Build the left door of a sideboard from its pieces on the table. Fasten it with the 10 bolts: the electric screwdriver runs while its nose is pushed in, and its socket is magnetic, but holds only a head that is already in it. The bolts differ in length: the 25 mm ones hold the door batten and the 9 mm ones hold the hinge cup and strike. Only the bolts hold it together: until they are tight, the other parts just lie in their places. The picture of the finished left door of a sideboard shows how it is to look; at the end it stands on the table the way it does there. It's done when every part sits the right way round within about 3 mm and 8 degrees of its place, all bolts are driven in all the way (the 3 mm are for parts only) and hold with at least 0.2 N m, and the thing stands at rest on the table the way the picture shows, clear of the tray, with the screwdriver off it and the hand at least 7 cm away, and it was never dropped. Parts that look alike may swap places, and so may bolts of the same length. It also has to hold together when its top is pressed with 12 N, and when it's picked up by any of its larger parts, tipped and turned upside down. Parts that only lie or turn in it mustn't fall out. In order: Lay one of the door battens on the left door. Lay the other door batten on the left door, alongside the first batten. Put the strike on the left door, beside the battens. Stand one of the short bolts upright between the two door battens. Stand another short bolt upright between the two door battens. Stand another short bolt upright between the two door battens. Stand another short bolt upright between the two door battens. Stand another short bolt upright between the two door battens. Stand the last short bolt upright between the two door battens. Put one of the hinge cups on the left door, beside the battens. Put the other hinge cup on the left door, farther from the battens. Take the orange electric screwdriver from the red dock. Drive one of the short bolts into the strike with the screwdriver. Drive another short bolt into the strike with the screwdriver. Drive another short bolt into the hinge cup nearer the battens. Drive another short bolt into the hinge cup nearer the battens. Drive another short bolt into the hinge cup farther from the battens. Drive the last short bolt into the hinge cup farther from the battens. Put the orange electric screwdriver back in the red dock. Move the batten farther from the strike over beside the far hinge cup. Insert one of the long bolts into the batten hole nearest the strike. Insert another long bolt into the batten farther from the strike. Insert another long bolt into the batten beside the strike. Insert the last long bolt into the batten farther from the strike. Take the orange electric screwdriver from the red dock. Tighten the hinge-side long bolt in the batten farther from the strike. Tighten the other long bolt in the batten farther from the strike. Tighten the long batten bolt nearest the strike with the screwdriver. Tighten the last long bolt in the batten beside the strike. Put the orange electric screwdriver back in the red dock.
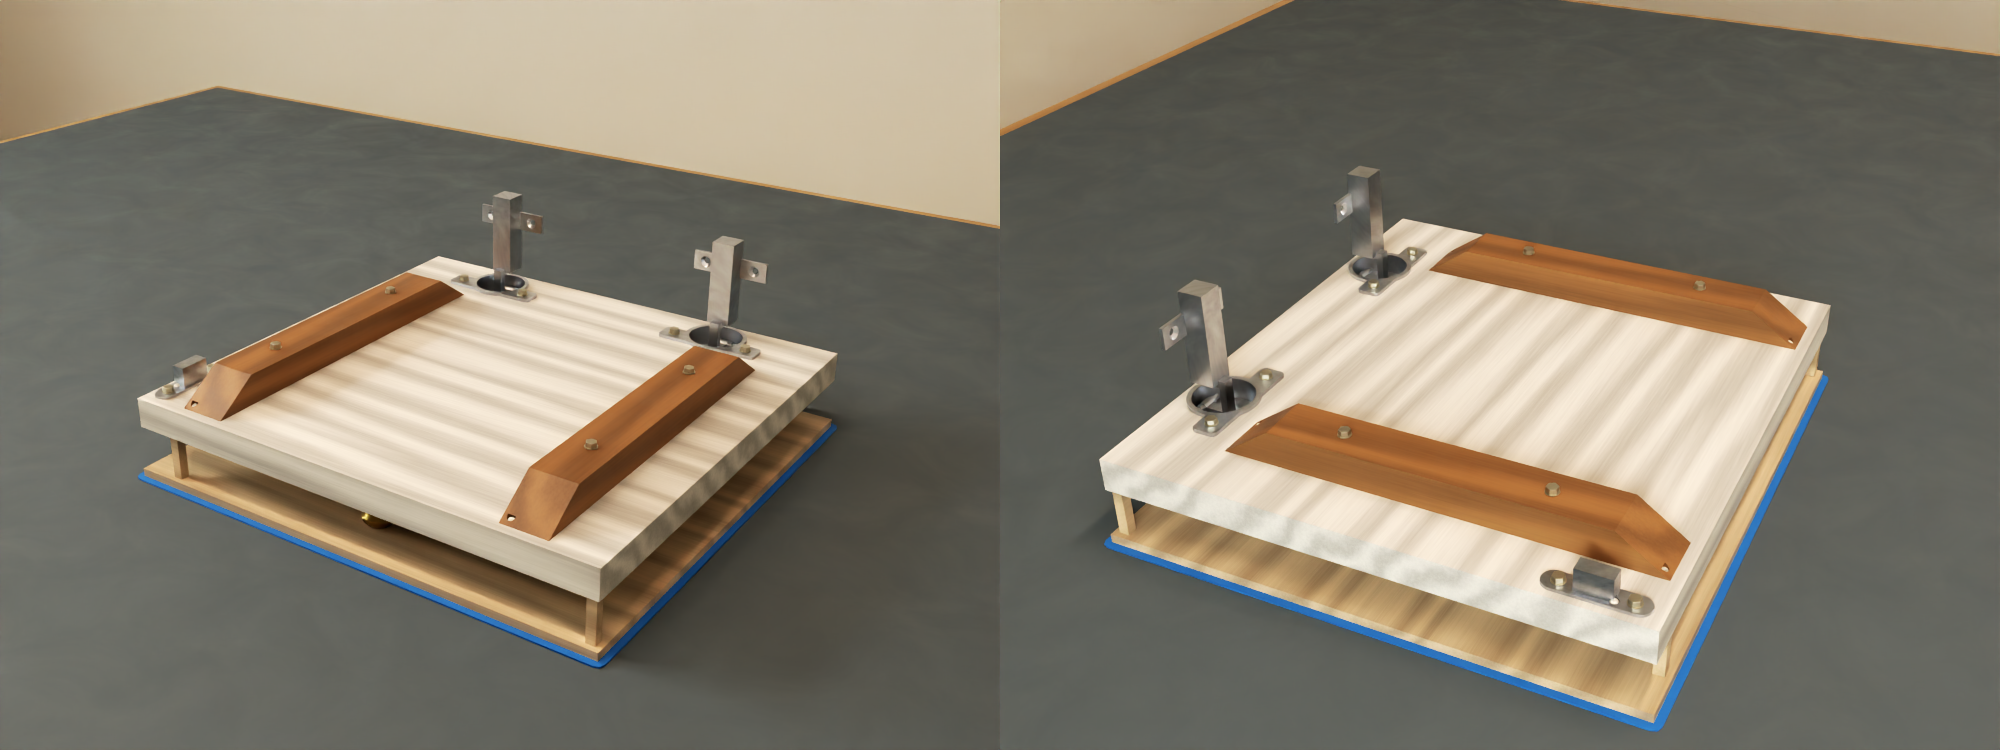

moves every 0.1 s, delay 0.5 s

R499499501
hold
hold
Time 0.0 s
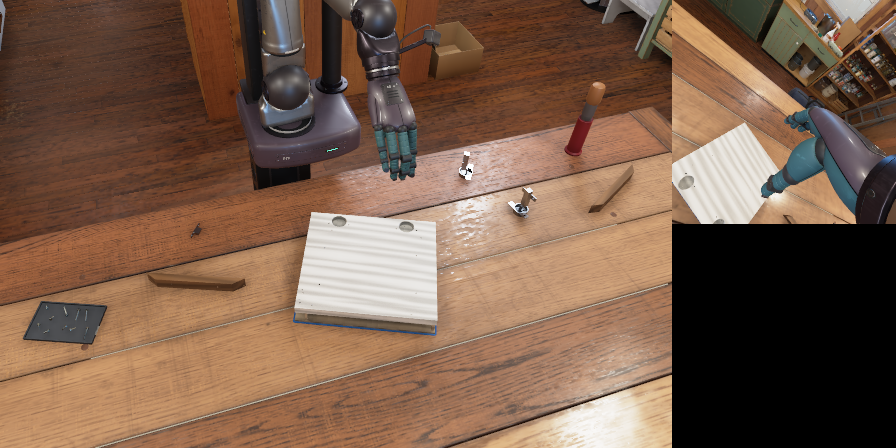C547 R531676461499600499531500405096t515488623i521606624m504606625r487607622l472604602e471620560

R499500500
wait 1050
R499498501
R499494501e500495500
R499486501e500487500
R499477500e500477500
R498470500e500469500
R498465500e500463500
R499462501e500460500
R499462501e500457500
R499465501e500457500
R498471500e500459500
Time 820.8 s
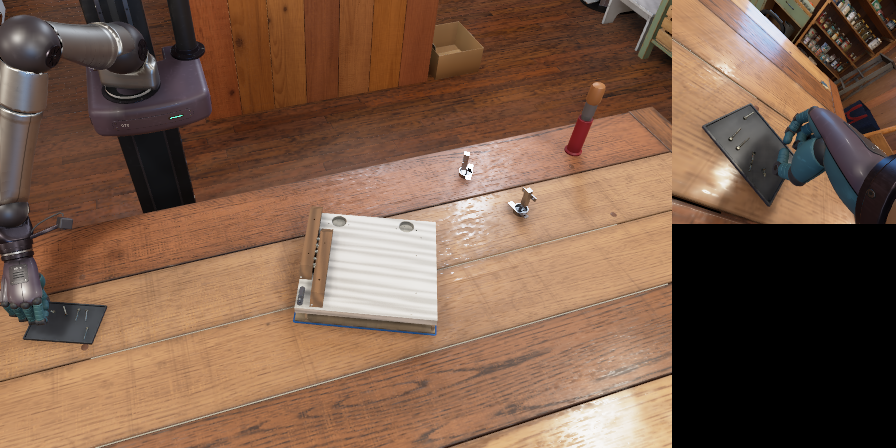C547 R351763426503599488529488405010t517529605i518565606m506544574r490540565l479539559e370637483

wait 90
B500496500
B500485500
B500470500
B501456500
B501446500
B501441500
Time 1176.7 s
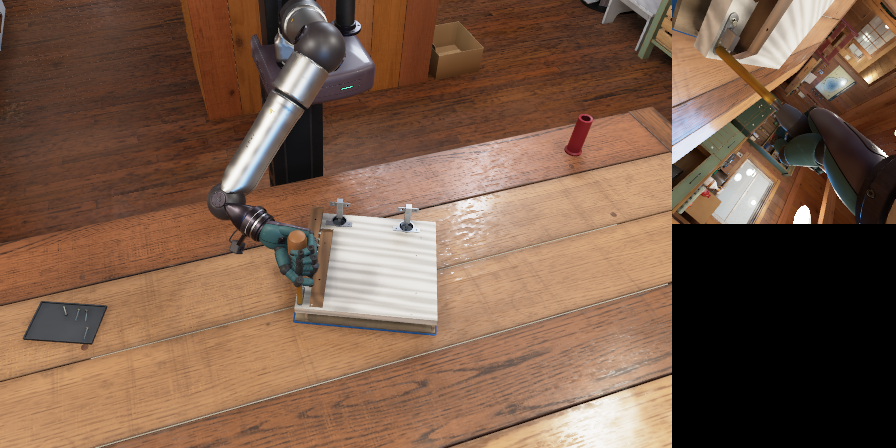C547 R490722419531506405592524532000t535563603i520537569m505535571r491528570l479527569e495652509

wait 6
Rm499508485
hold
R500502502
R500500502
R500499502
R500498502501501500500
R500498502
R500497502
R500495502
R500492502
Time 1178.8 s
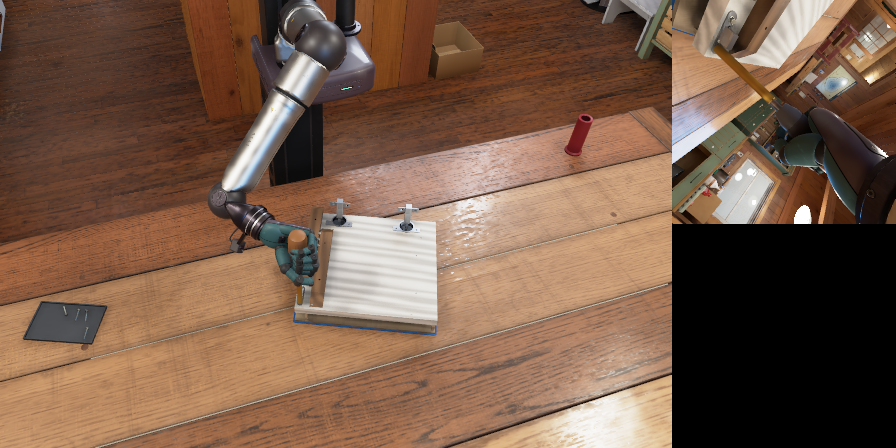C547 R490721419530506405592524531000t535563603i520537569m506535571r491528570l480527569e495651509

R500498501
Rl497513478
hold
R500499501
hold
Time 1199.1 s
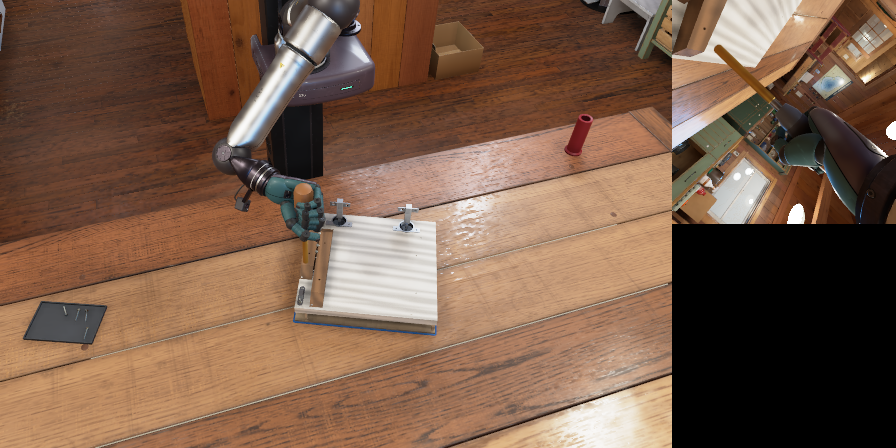C547 R494704441531506405592524531000t535563603i520537569m505535571r491528570l479527569e502632522

R502526519
R500524509
R500520504
R500513503
hold
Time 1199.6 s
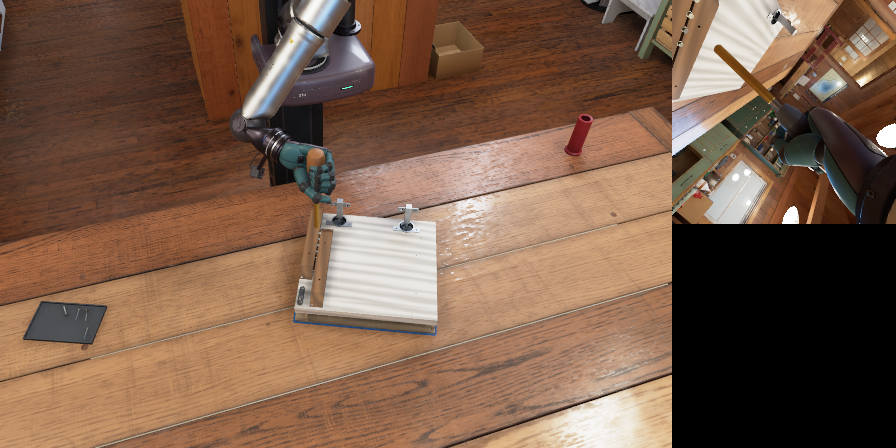C547 R499709463531506405592524531000t535563603i520537569m505535571r491528570l480527569e506626527

hold
Rr497514480
hold
hold
Rr498514480
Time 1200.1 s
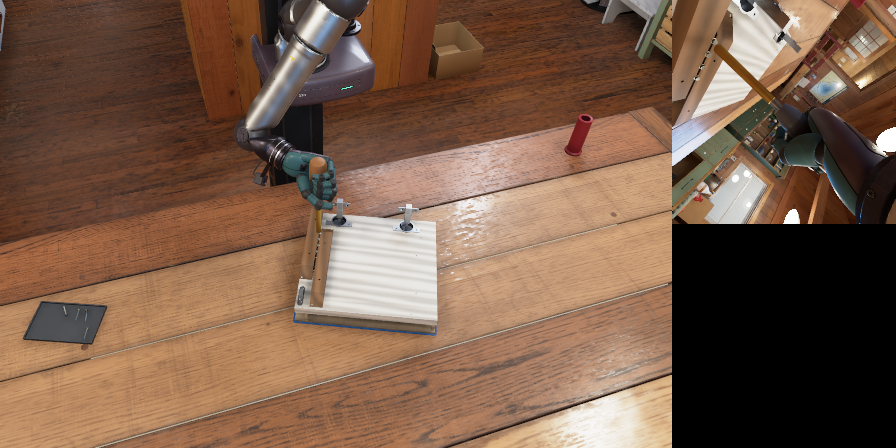C547 R499716464531506405592523532000t535563603i520537569m505535571r491528570l480527569e506631523

hold
hold
hold
hold
R499499501500500500500
hold
hold
Rr499514480
hold
hold
Ri501507487
hold
Rl497513479
hold
Rr498514480
hold
hold
hold
hold
hold
Ri500507488l498514478
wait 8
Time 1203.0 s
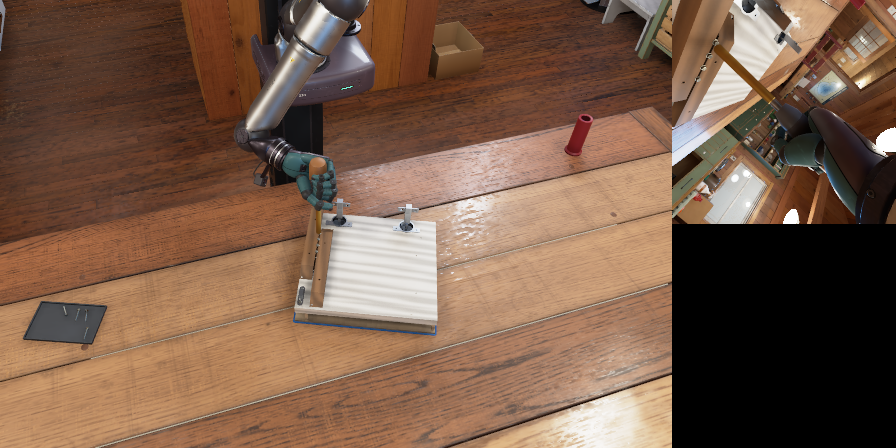C547 R499716464531506405592523532000t535563603i520537569m505534570r491528570l479527569e505632522

hold
Ri501507488
hold
Rm499508484
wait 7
Rm498508485
Rl497513479
hold
hold
hold
R500500501
R501501501
R501502501
R501501501l498514478
R501501502e504504499
hold
R500502502500500500500
R499502501
R499504501
R500505500499500500500
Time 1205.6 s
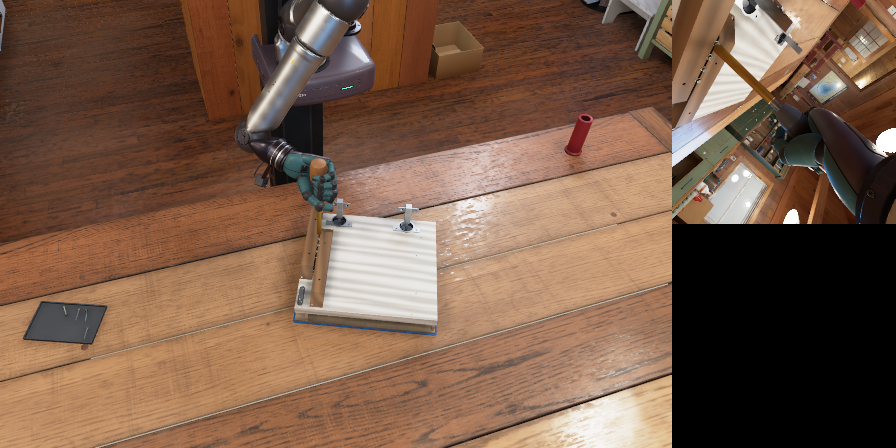C547 R499717464531505405592523532000t535563603i520537569m506534570r491528570l480527569e506632522

R500506500
hold
hold
hold
R499501501m499508486
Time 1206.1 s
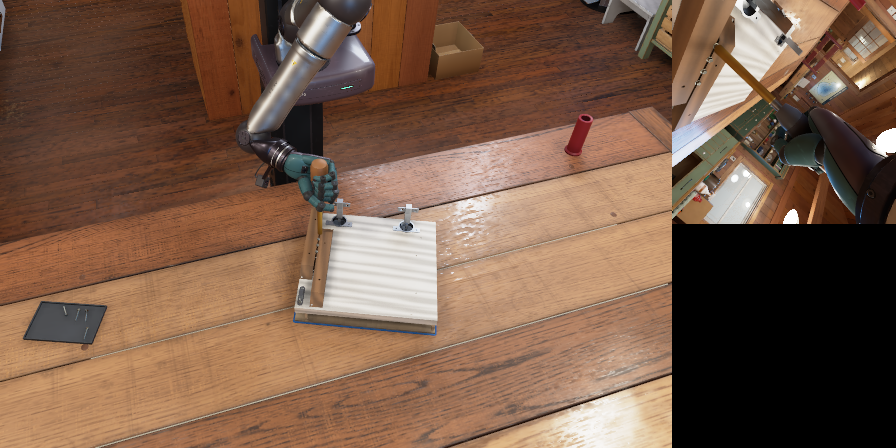C547 R500717464531505405592523532000t535563603i520537569m505534570r491528570l480527569e507634521

R499499502499501500500
R499497502
R499497502500500500500
R499496501
R499493501
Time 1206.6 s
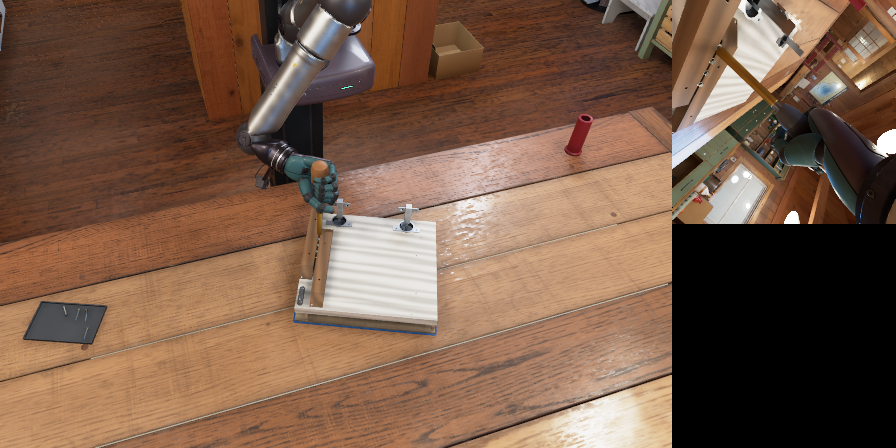C547 R500718464532506405592524532000t535563603i520537569m505534570r491528570l479527569e507634521

R499490501499500499500
R499489501
R500491501i501507488l497513479
hold
R500497501
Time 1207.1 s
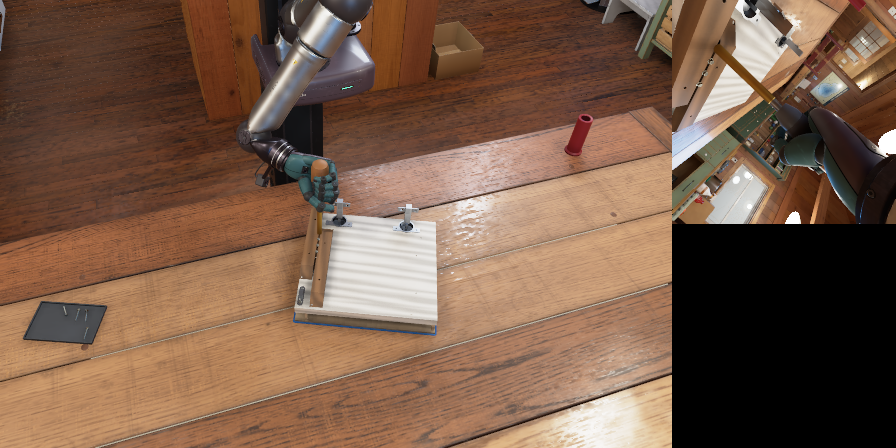C547 R500717464531507405592524532000t535563603i520537569m506534570r491528570l480527569e507632522

hold
Rm498508486l498514479
hold
hold
hold
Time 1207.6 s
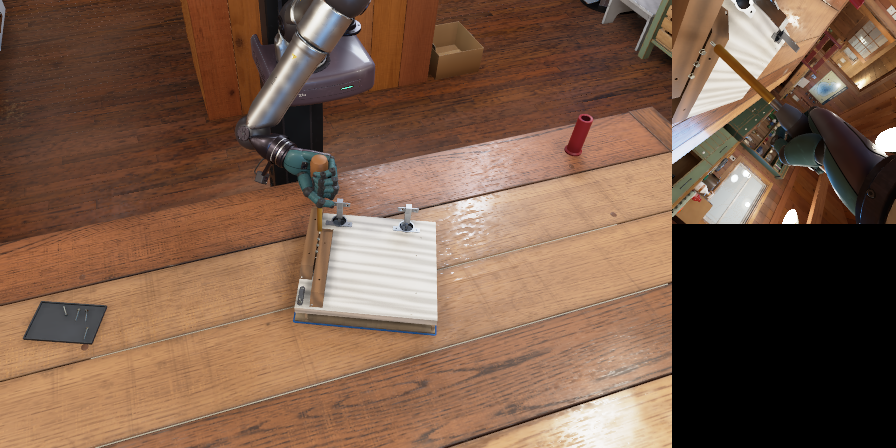C547 R500714464531505405592523532000t535563603i520537569m506534570r491528570l479527569e507630524

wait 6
Rr497514481
hold
hold
hold
Rr498514480
hold
hold
Rl497513478
Rr499514480
hold
hold
Rl498513478
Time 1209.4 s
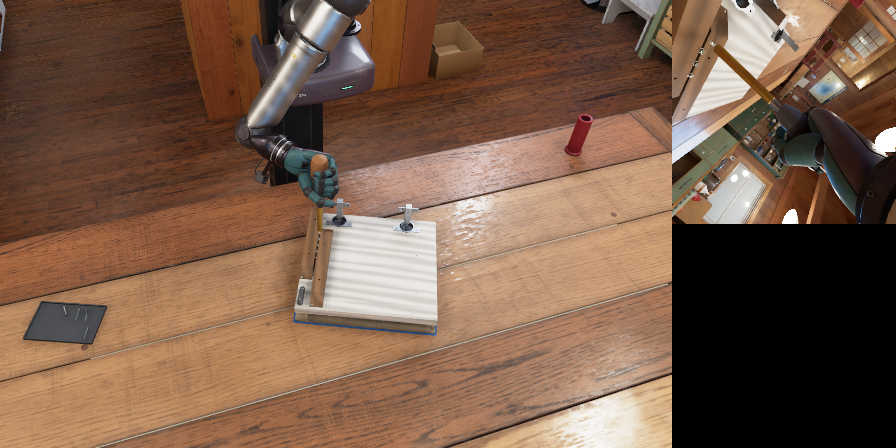C547 R500714464531505405592523532000t535563603i520537569m505535571r491528570l479527569e507630524

hold
hold
hold
hold
Rr498514480
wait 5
Rm499508486
hold
hold
Rl498514478
hold
hold
hold
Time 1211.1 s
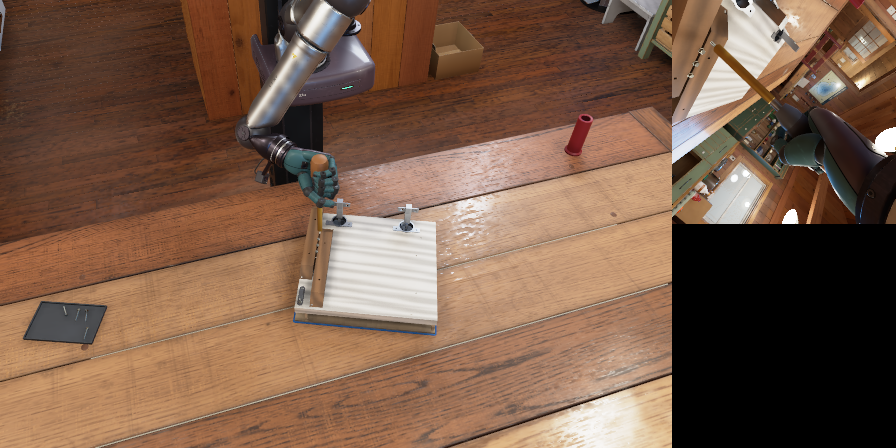C547 R500714464531505405592523532000t535563603i520537569m506535570r491528570l480527569e507630524

hold
Rr498514479
hold
Rm498508486
hold
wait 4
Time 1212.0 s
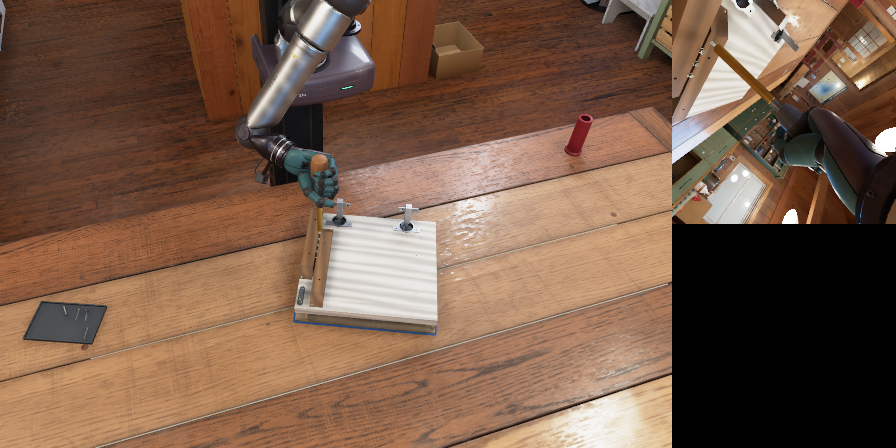C547 R500714464531505405592523532000t535563603i520537569m506535570r491528570l480527569e507630524

hold
Rl497513478
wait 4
Rl498514478
hold
hold
hold
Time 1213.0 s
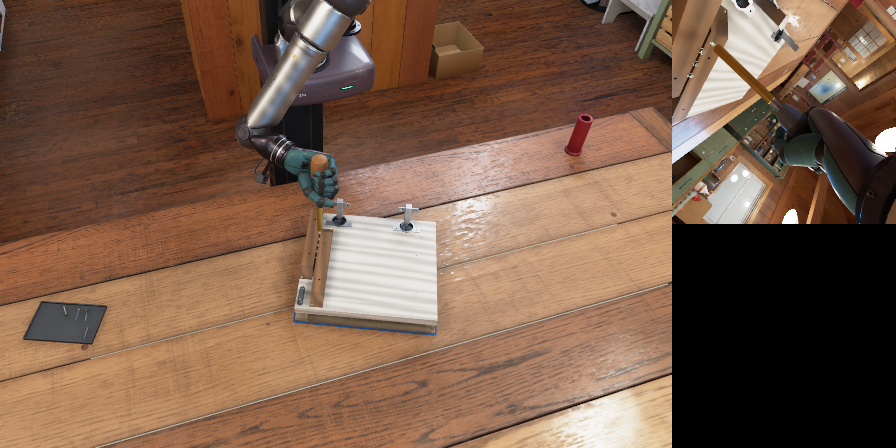C547 R500714464531505405592523532000t535563603i520537569m505535570r491528570l479527569e507630524

hold
hold
hold
hold
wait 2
Ri500507488
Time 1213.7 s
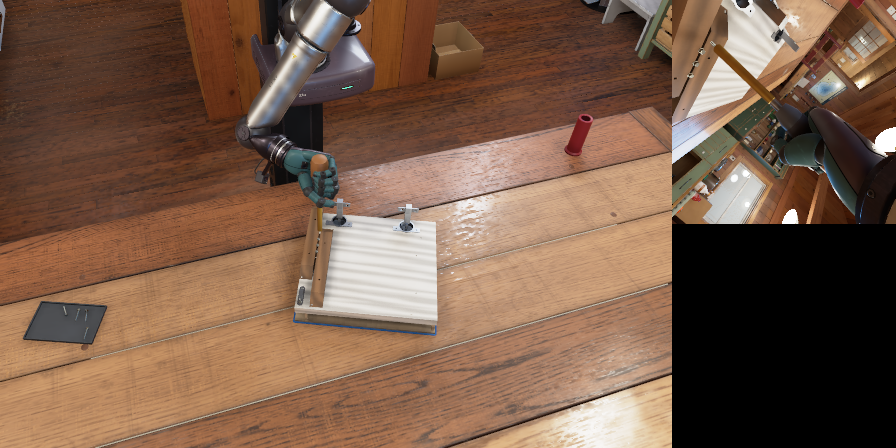C547 R500714464531505405592523532000t535563603i520537569m505535570r491528570l480527569e507630524

hold
hold
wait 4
Ri501507488
hold
hold
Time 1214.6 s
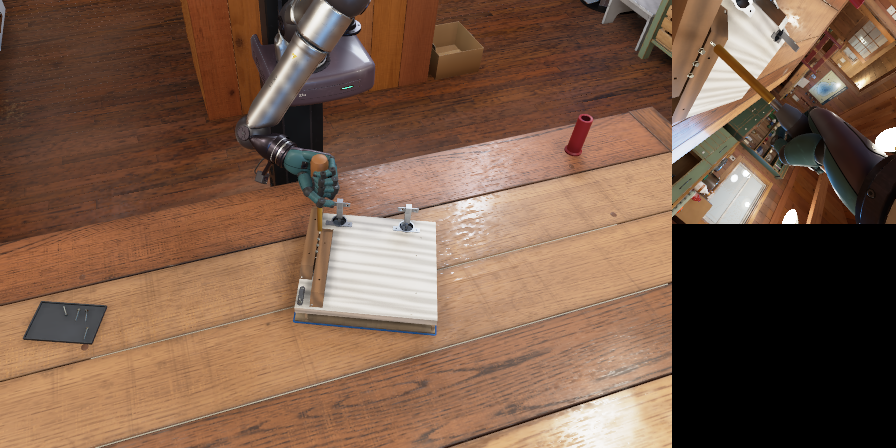C547 R500714464531505405592523532000t535563603i520537569m505535570r491528570l480527569e507630524

hold
hold
Rm499508486
hold
hold
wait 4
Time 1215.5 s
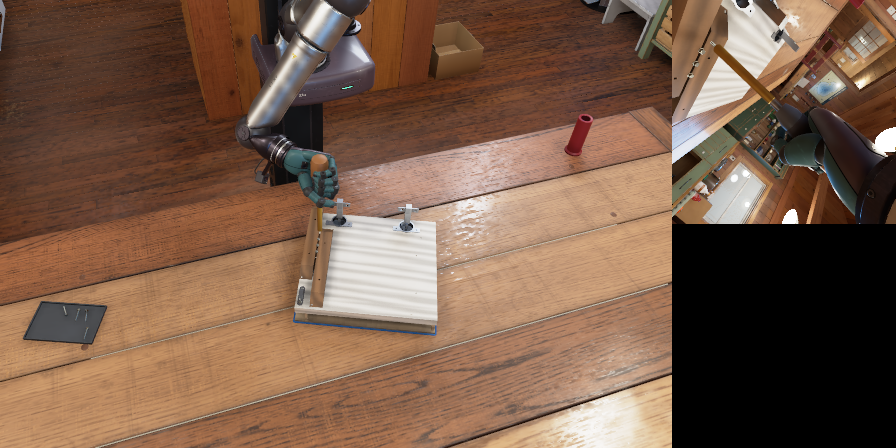C547 R500714464531505405592523532000t535563603i520537569m506535570r491528570l479527569e507630524

Rl497513478
hold
hold
hold
Rm498508486
Rl498514478
hold
hold
hold
Rr499514479
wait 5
Ri501507488r498514479
hold
hold
hold
R501494505
R503488511
R508489522501501500500
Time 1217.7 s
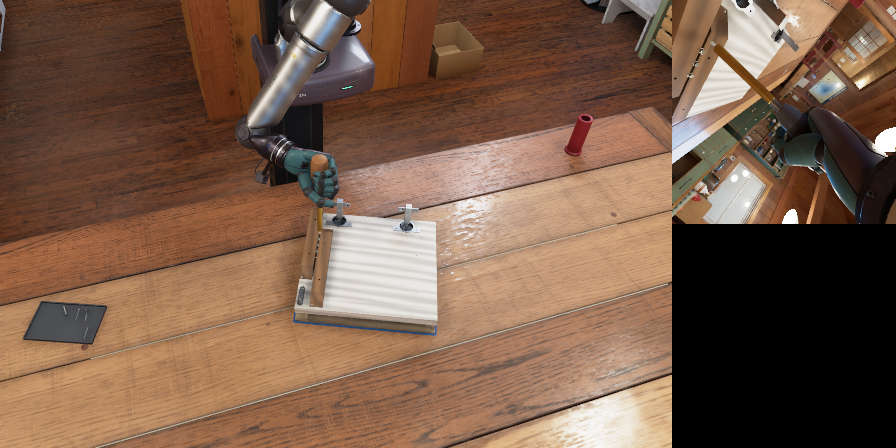C547 R500714464531505405592523532000t535563603i520537569m505535570r491528570l480527569e507630524

R512497531502501500500
R512507531
R509514524
R504516514
R501516507e496511490
R500511503
hold
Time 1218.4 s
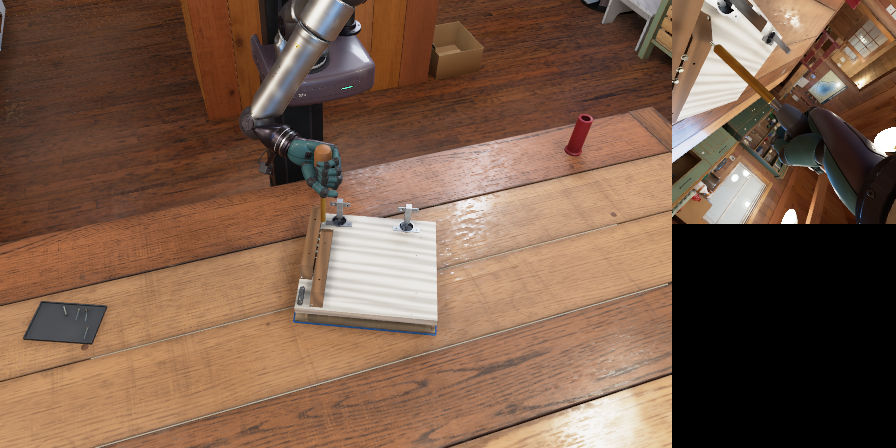C547 R503712473531506405592523531000t535563603i520537569m505535570r491528570l480527569e509626528

R500501501
hold
hold
hold
hold
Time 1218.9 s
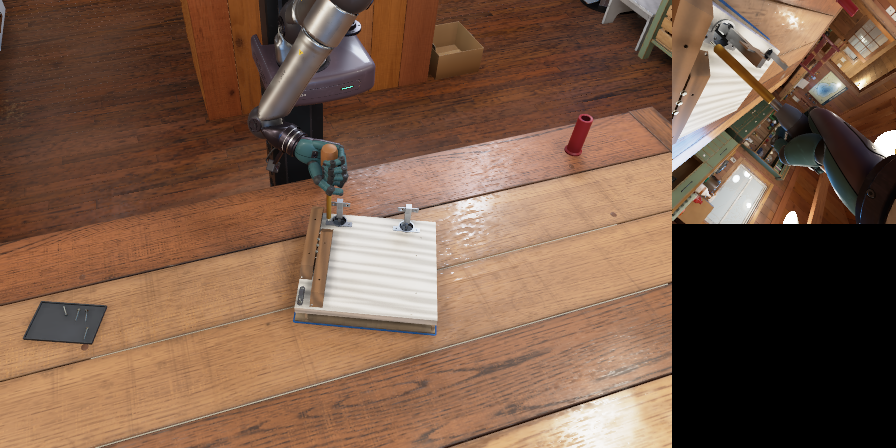C547 R504718477531506405592523531000t535563603i520537569m505535570r491528570l480527569e508630525

hold
hold
hold
hold
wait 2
Rl497513479
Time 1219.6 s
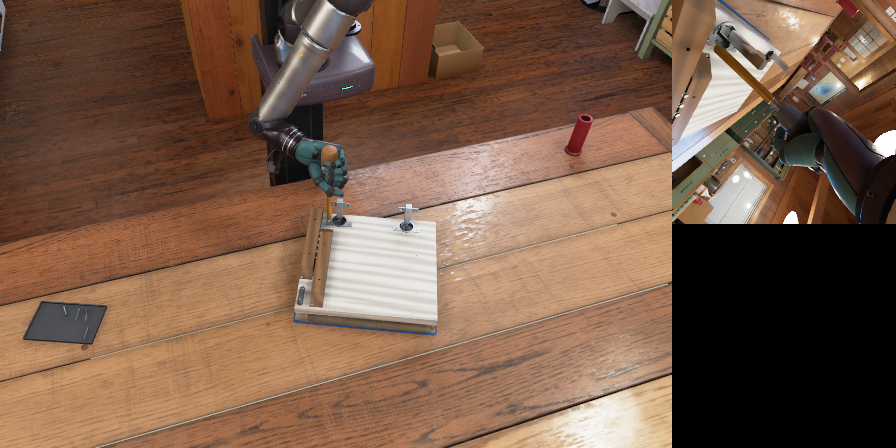C547 R504718477531506405592523531000t535563603i520537569m505535570r491528570l480527569e508630525

Rm499508486
Rr498514480
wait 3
Rl498514478
hold
hold
Rm498508486
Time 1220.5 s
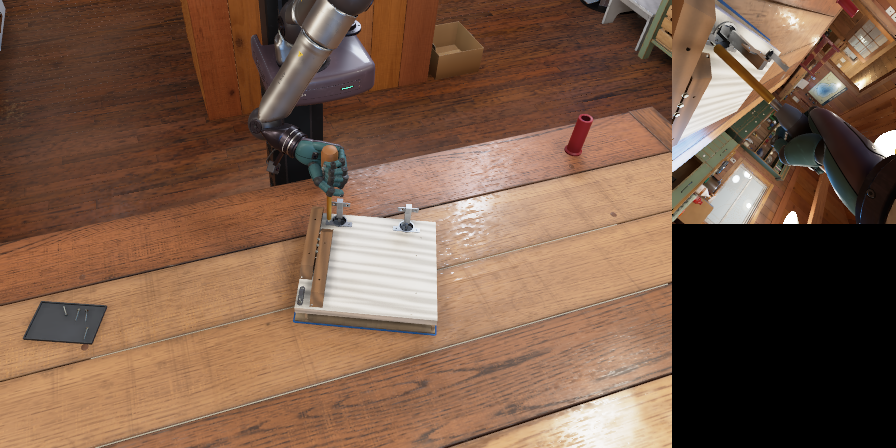C547 R504718477531506405592523531000t535563603i520537569m506535570r491528570l479527569e508630525

hold
hold
hold
hold
hold
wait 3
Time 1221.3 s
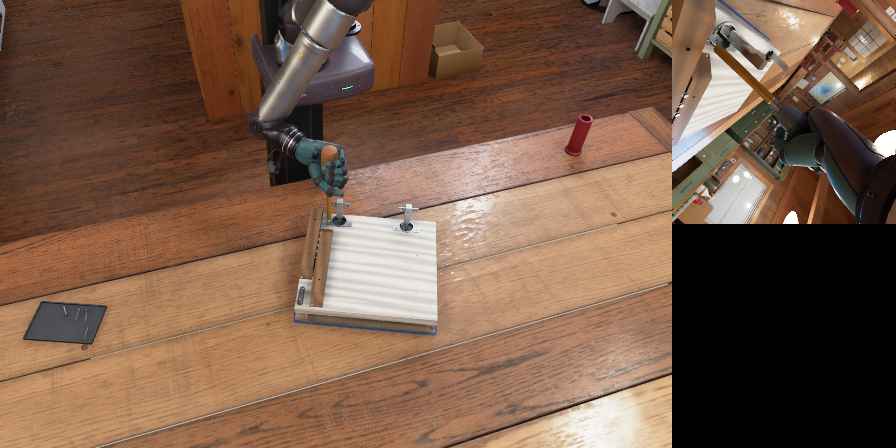C547 R504718477531506405592523531000t535563603i520537569m505535570r491528570l480527569e508630525

hold
hold
hold
hold
hold
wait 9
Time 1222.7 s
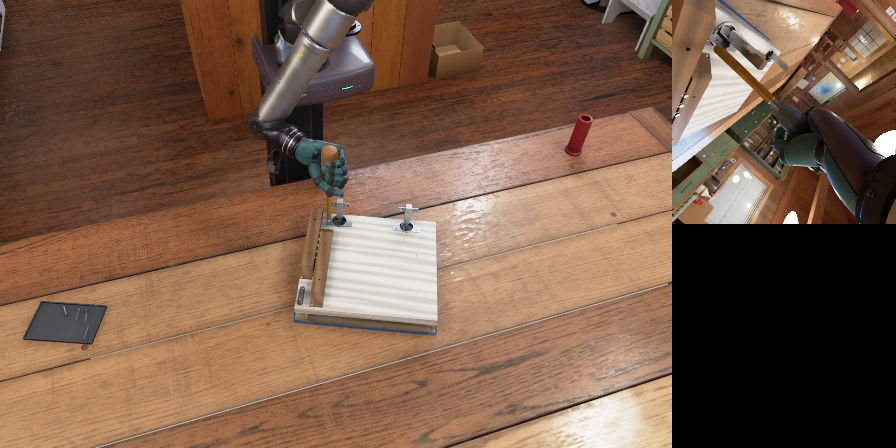C547 R504718477531506405592523531000t535563603i520537569m505535570r491528570l480527569e508630525

hold
hold
Rl497513479
hold
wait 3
R499500501
